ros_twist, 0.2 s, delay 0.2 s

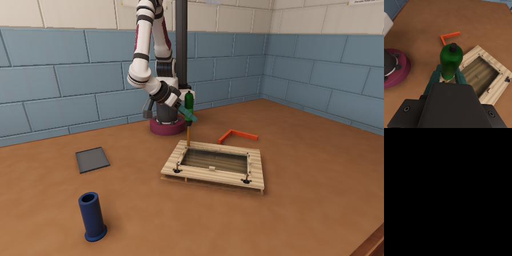R 257 -25 151, -3 74 -67, 100 4 0, 31. Camera 873 -397 426, -78 48 -40, 52 86 2

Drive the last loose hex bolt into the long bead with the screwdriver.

twist: {linear: {x: 0.000, y: -0.002, z: 0.000}, angular: {x: 0.00, y: 0.00, z: 0.00}}
gripper: {position: 0.000}
